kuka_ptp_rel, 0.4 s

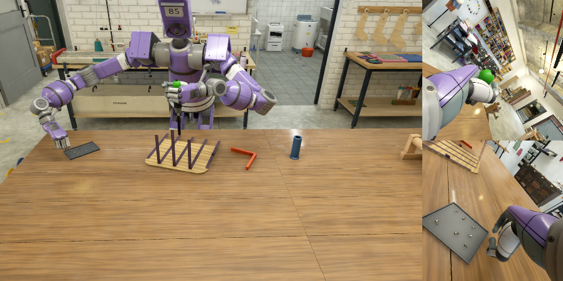R joints 58 66 -35 60 111 -74 -87, 461 -473 807, 0 0 -100, 47 88 0, 5, tips 17 32 106, 18 62 108, 7 43 75, -10 40 66. L joints 66 51 -33 124 58 -25 102, 521 46 1168, 10 -100 2, -100 -10 -2, 0, tips 35 -64 103, 20 -37 68, 5 -37 67, -10 -34 62. Torso joints 415. Base. Camera 1486 408 1547, -85 -15 -50, -18 98 2

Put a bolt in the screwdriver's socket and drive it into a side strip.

R: PTP_REL {A1 -0.93, A2 3.50, A3 -1.87, A4 11.84, A5 2.13, A6 0.60, A7 -0.72}
L: SET_index({index_x -0.1, index_y -1.0, index_z 0.1})
